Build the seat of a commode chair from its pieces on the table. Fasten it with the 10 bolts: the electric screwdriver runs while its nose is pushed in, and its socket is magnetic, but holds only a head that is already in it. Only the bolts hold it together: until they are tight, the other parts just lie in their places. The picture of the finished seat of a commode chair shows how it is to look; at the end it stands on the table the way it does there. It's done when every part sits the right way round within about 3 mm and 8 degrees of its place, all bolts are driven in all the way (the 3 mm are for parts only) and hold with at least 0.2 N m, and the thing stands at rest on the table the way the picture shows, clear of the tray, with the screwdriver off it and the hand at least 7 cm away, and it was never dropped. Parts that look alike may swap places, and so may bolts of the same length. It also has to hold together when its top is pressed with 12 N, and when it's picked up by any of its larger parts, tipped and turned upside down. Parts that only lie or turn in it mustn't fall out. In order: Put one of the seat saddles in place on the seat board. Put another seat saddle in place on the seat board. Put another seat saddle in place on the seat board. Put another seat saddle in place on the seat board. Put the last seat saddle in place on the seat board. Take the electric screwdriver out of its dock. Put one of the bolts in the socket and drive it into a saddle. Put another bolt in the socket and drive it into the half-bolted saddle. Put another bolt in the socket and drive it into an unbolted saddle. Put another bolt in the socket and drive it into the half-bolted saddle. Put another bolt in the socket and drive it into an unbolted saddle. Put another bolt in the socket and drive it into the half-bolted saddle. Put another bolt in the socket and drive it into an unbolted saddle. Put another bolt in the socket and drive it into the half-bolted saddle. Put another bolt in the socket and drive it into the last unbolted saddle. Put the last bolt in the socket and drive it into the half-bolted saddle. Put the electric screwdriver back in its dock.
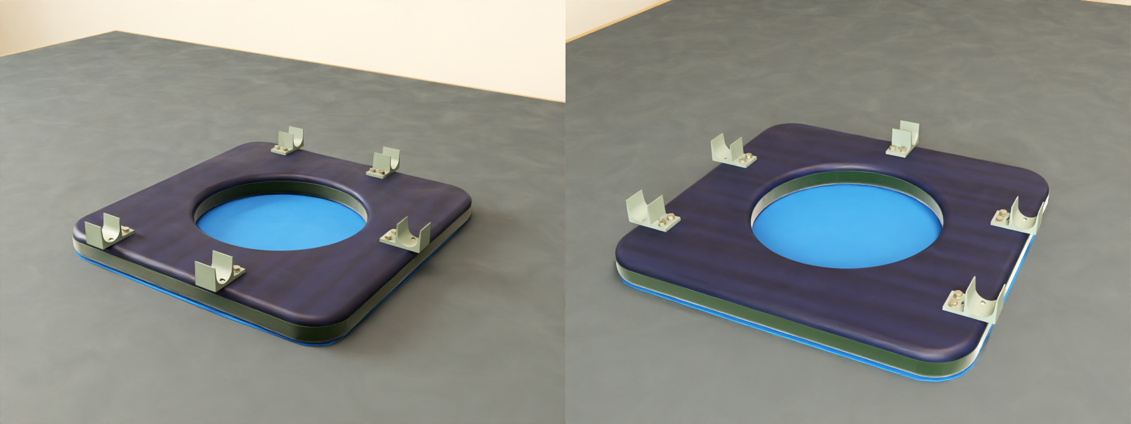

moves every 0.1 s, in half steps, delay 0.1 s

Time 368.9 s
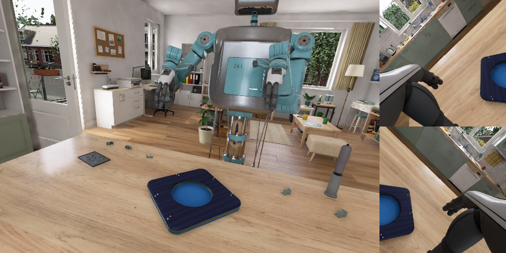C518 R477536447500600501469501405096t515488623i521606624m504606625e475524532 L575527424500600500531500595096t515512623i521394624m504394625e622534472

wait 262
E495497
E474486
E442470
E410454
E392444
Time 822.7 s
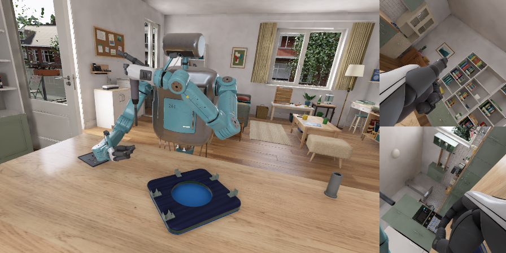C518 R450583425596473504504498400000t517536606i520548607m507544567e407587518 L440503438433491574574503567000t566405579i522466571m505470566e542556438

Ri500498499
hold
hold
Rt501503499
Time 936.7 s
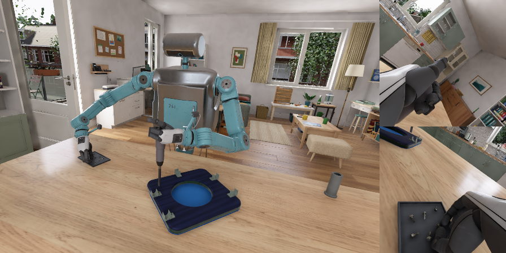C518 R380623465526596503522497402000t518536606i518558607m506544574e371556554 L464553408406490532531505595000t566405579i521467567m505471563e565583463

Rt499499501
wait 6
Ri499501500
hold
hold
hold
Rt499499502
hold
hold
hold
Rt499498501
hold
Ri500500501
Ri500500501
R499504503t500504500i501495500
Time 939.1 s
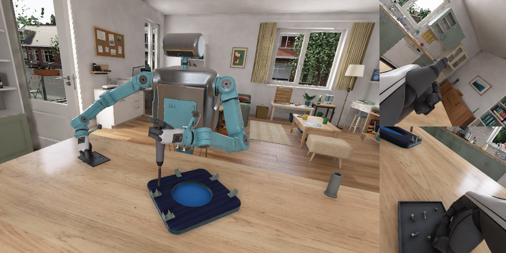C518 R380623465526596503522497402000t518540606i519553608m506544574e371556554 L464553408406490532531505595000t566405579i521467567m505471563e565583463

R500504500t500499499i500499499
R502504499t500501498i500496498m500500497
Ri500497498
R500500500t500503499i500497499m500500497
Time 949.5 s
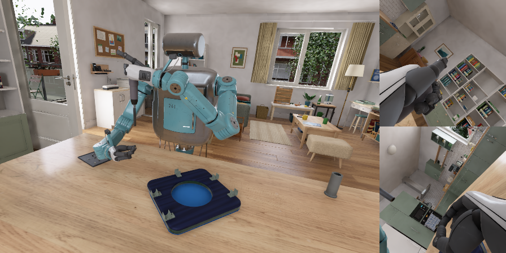C518 R451584426597476504505501400000t518539606i519552608m506544567e407588519 L439503438434488574574503567000t566405579i521467567m505471563e542557438

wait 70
L501504502499504498500
L503514501499510498500
L505530502497518499500
L506542504497524499500
L508550508498530501500
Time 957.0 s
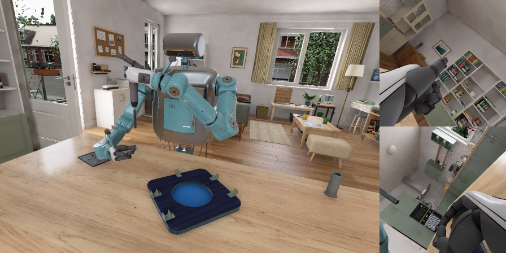C518 R451584426597476504505501400000t518539606i519552608m506544567e407588519 L441507438441489580580503560000t566405579i521467567m505471563e540560440

L508554509496532502500
L508552509496528502500
L507544506497522499500
L505532502497514499500
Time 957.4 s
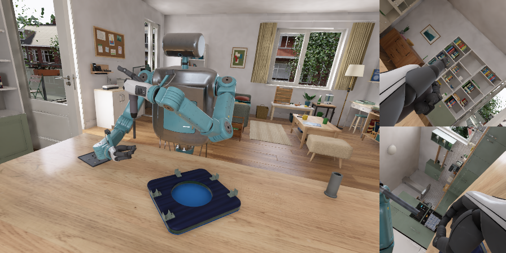C518 R451584426597476504505501400000t518539606i519552608m506544567e407588519 L443519440460489591591505541000t566405579i521467567m505471562e536563443

L503518501
L501508502
hold
hold
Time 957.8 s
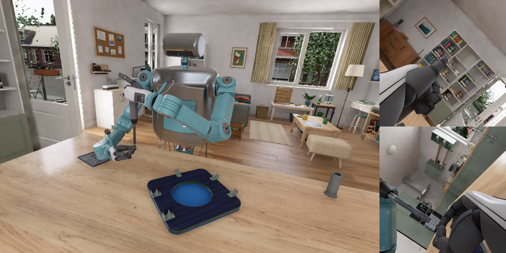C518 R451584426597476504505501400000t518539606i519552608m506544567e407588519 L444522441462490592592505538000t566405579i521467567m505471562e535564444

hold
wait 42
L500502500
L502508499
L502512499
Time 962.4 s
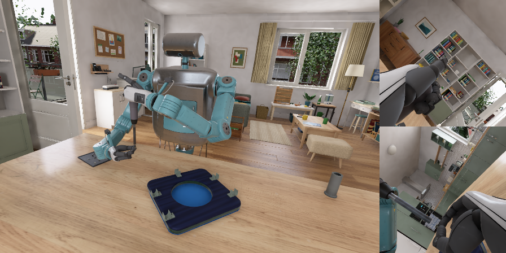C518 R451584426597476504505501400000t518539606i519552608m506544567e407588519 L444523441462490592592505538000t566405579i521467567m505471562e535564444

L502512499
L502508499
L500506500
L500504500
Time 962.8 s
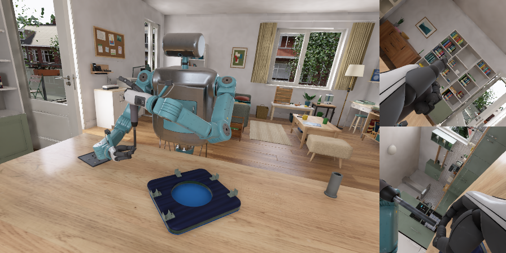C518 R451584426597476504505501400000t518539606i519552608m506544567e407588519 L444525440462490592592505538000t566405579i521467567m505471562e536565445

L501504502
hold
hold
L498500501500498500500
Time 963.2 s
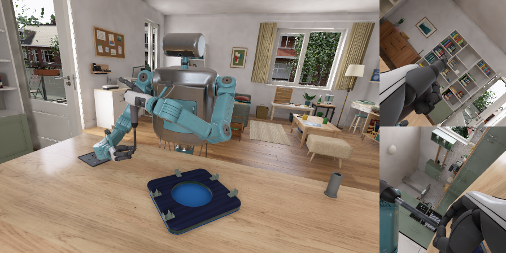C518 R451584426597476504505501400000t518539606i519552608m506544567e407588519 L444526440462490592592505538000t566405579i521467567m505471562e536565445

L497500499500494500500
Rt500502499 L497500499499490498500
L498500501499490498500
hold
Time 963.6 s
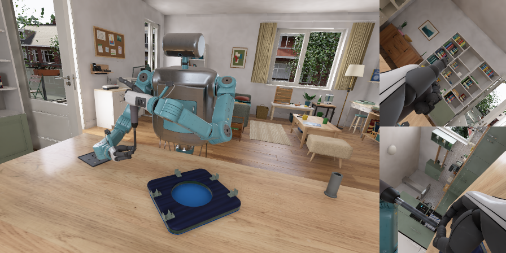C518 R451584426597476504505501400000t518539606i519552608m506544567e407588519 L443526440457490590590505544000t566405579i521467567m505471562e537567446

L501502502498504501500
L503500501498512501500
L503500501500514500500
L504500500499512498500
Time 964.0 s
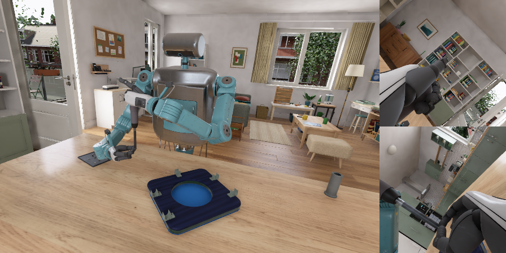C518 R451584426597476504505501400000t518539606i519552608m506544567e407588519 L444526440462490592592505538000t566405579i521467567m505471562e536566445

L505500502497512499500
hold
R501498502 L500498500500498500500
L499496498500492500500
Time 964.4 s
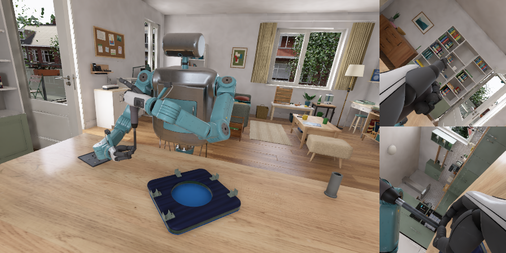C518 R451584426597476504505500400000t518539606i519552608m506544567e407588519 L444526441466490594594505534000t566405579i521467567m505471562e535565445

L497494499500490500500
L497492499e511500495
L498492501
L498492501497498499500
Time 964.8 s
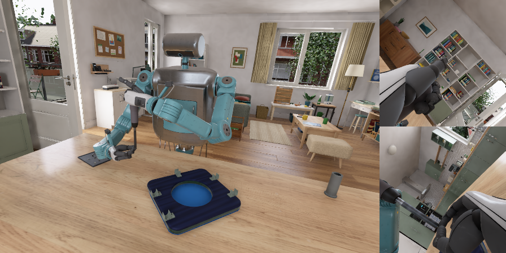C518 R451583426597476504505501400000t518539606i519552608m506544567e407588520 L444525440462489592592505538000t566405579i521467567m505471562e536565444

Rt500503499
R500500500
hold
hold
hold
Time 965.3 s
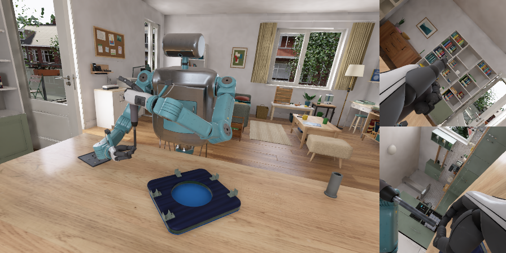C518 R451584426597476504505501400000t517539606i519552608m506544567e407588520 L444525440462490592592505539000t566405579i521467567m505471562e537565444

hold
hold
hold
Ri500499500
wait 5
Rt501502498
hold
hold
Ri500498499
Rt500501500i501497498
hold
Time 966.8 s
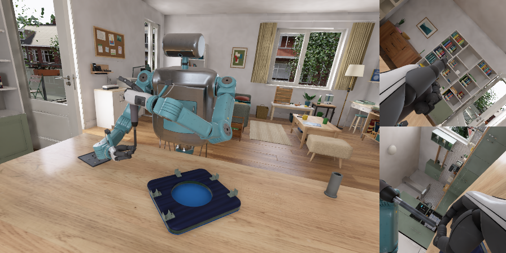C518 R451583426597476504505500400000t518540605i519551608m506544567e407588520 L444525440461490592592505539000t566405579i522467567m505471562e537565444

hold
Ri500498499
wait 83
R500502500i500499499
Rt500498501i500502500m500500502
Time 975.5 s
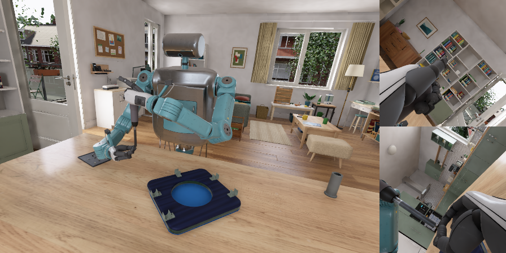C518 R451584426597476504505501400000t518540605i519551608m506544568e407588519 L444525440461490592592504539000t566405579i522467567m505471562e537565444

Rt500496501i499507500m500498504
Rt500495501i499508500m500498504
Rm500499503
hold
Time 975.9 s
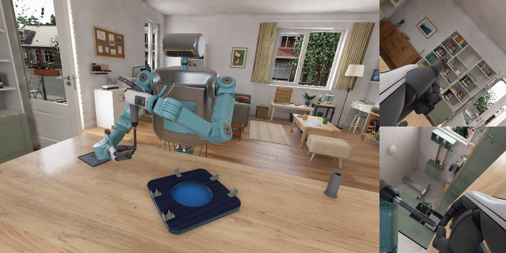C518 R451584426597476504505500400000t518536606i519559608m506542572e407588519 L444525440461490592592505539000t566405579i521467567m505471562e537565444

Rm500501502
R498500501 L502498499
R494502501 L502494499
R485506500m500501501 L500490500
